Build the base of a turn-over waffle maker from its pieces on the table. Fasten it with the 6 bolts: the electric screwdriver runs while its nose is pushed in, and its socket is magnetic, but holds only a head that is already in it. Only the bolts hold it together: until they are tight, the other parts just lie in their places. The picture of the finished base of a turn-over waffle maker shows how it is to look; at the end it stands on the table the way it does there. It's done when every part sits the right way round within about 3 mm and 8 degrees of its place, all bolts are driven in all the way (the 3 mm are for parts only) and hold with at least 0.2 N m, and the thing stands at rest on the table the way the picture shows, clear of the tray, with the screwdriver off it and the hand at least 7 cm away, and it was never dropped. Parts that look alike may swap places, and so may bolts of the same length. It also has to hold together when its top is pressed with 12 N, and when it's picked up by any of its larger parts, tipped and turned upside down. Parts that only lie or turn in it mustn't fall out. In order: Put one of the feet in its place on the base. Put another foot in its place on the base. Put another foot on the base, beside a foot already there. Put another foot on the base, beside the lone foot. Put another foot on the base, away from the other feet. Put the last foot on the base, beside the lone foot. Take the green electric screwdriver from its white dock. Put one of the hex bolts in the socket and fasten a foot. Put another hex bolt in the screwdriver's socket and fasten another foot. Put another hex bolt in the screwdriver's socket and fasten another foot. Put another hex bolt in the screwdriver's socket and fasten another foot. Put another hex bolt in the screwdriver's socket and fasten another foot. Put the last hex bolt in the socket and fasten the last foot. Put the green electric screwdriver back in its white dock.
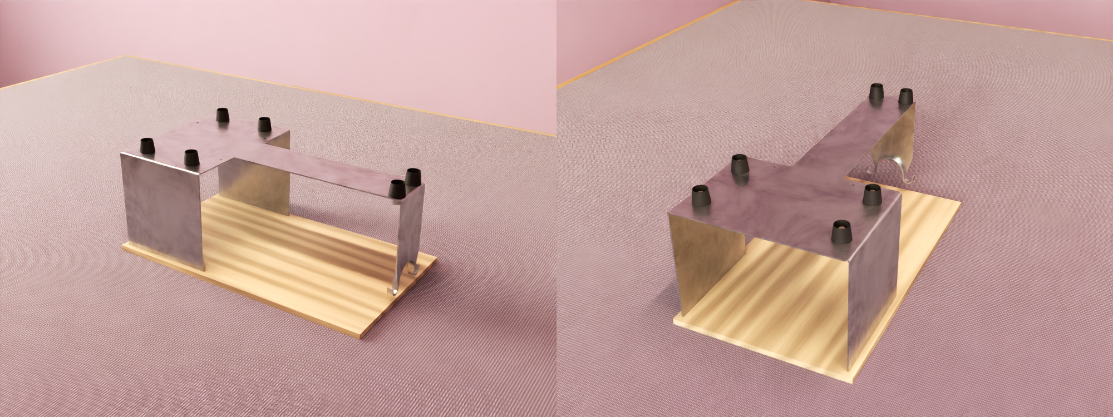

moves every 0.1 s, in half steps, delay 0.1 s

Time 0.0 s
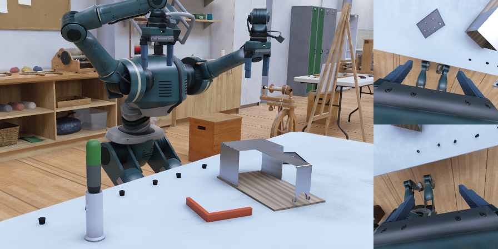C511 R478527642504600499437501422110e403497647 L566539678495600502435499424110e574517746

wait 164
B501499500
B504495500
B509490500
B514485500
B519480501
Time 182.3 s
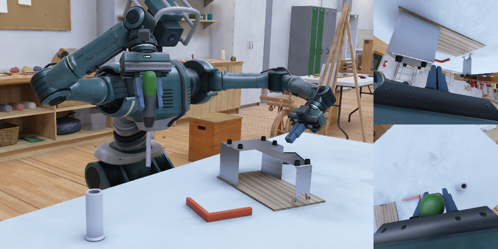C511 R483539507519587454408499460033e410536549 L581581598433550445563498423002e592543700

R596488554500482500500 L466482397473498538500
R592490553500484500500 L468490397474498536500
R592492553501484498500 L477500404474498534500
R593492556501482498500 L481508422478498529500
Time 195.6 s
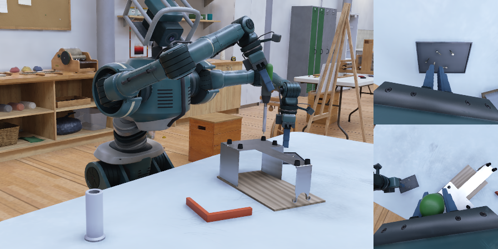C511 R571540619549587496495499400033e493519570 L597605674493600497486496401010e580543748

hold
hold
hold
hold
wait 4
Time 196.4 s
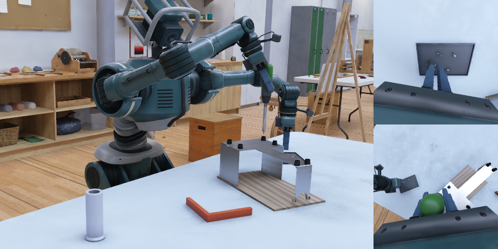C511 R571540619549587496495499400033e493519570 L598607675495600499485498401010e580544748

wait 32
R500500500
R500502500
R499504502
hold
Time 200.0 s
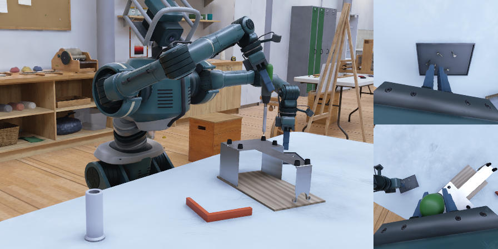C511 R571541619549587496495499400033e493520570 L598607675495600499485498401010e580544748

hold
R500500500
hold
hold
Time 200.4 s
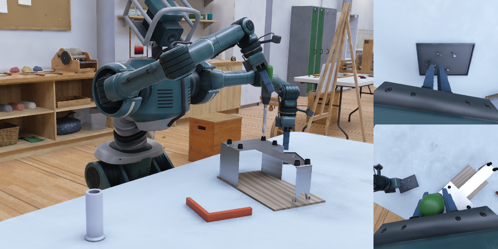C511 R571541619549587496495499400033e493520570 L598607675495600499485498401010e580544748

hold
R500500500
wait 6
R497498501
R498498499
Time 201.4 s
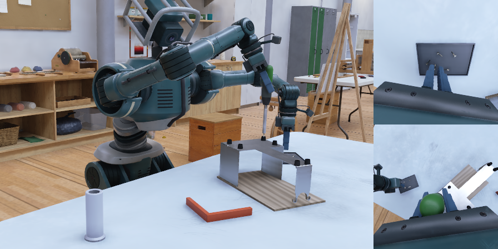C511 R571542619549587496495499400033e493520570 L598607675495600499485498401010e580544748

hold
hold
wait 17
R499500502
hold
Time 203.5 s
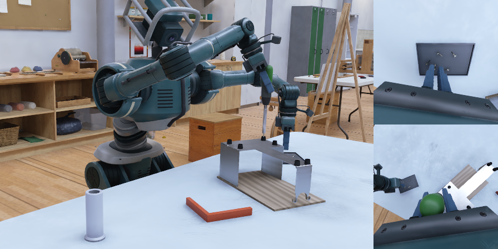C511 R571542619549587496495499400033e493520570 L598607675495600499485498401010e580544748

hold
R500500500
hold
hold
R499498502
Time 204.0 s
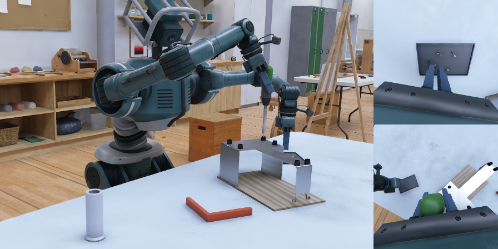C511 R571542619549587496495499400033e493520570 L598607675495600499485498401010e580544748

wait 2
R498498499
hold
R499498497
hold
R501500498
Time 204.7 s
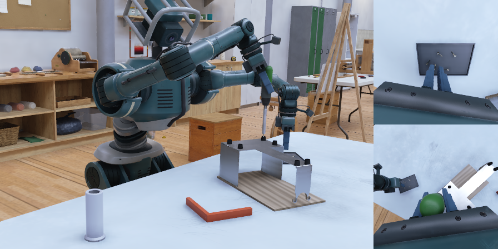C511 R571542619549587496495499400033e493520570 L598607675495600499485498401010e580544748

hold
R502498501
hold
hold
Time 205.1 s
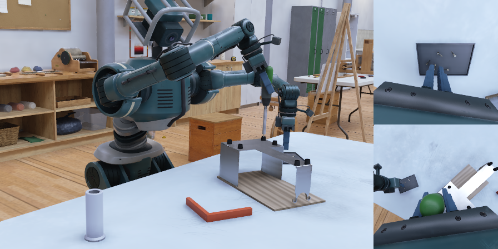C511 R571542619549587496495499400033e493520570 L598607675495600499485498401010e580544748

R497498501
hold
hold
hold
hold
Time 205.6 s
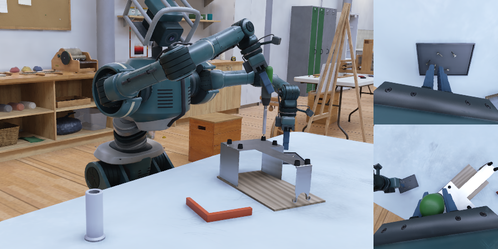C511 R571542619549587496495499400033e493520570 L598607675495600499485498401010e580544748

hold
hold
hold
Re494494498
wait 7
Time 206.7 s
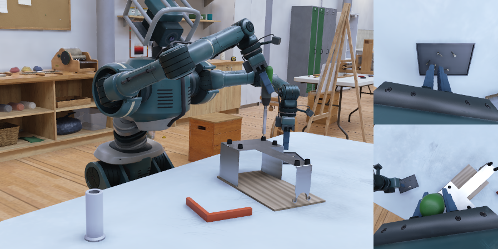C511 R571542619550587496495499400033e492520570 L598607675495600499485498401010e580544748

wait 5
R498498499
hold
R496498499
hold
hold
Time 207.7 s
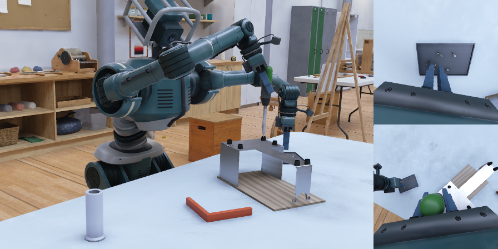C511 R570542619549587496495499400033e492520570 L598607675495600499485498401010e580544748

R500500500
R503500499
R503498499
R502498501
hold
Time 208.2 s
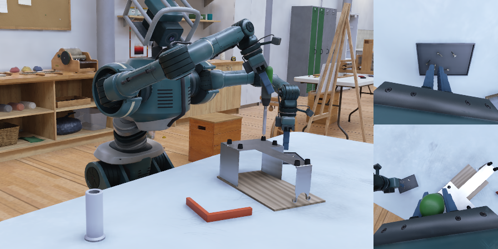C511 R571542619549587496495499400033e492520570 L598607675495600499485498401010e580544748

R501498503
R499498504
hold
hold
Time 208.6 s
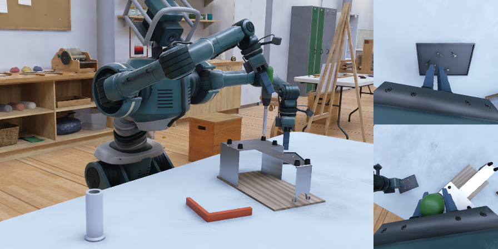C511 R571542619549587496494499400033e492520570 L598607675495600499485498401010e580544748

R497498501
hold
R498498499
hold
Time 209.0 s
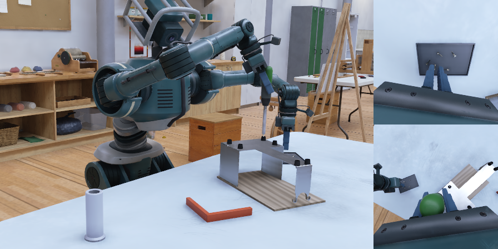C511 R571542620549587496495499400033e492520570 L598607675495600499485498401010e580544748

hold
R501500498
hold
R500498500
hold
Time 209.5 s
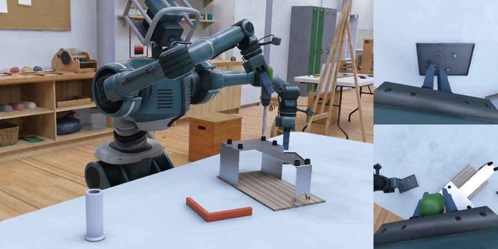C511 R571542619549587496495499400033e492520570 L598607675495600499485498401010e580544748

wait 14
R499498497
R501498496
hold
hold
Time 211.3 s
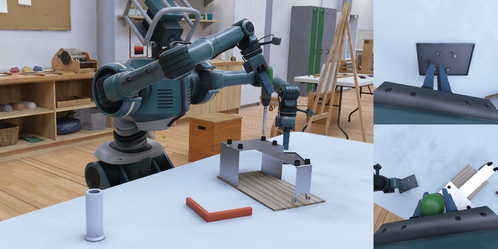C511 R571542619549587496495499400033e492520570 L598607675495600499485498401010e580544748

R501498503
R501498504
R499498504
R497500503
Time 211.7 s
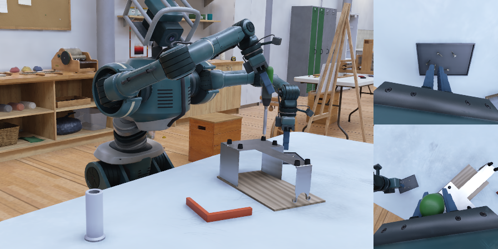C511 R571542619549587496494499400033e493520570 L598607675495600499485498401010e580544748

R496498501
hold
R496498499
hold
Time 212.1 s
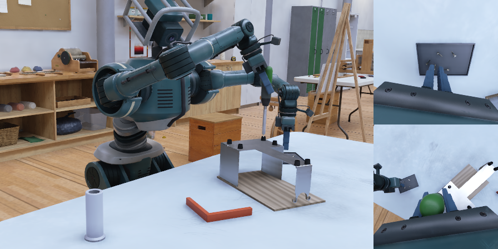C511 R571542620549587496495499400033e492520570 L598607675495600499485498401010e580544748

hold
R499498497
R499498496
R501500496
hold
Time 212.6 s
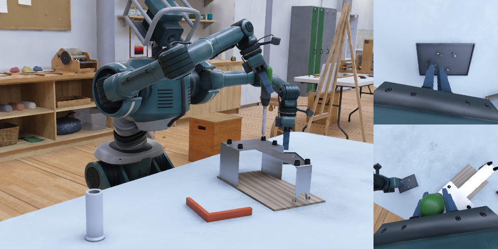C511 R570542619549587496495499400033e492520569 L598607675495600499485498401010e580544748

R501498503
hold
hold
R499498502
